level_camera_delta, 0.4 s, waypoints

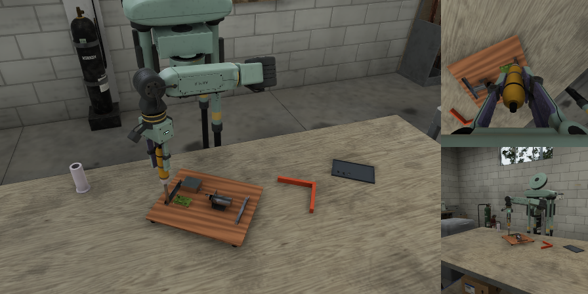R -179 588 750, 1 100 -1, -74 1 67, 29. Base. Camera 779, -1 58 81, 100 1 0

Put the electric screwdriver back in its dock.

R493463502500500500471
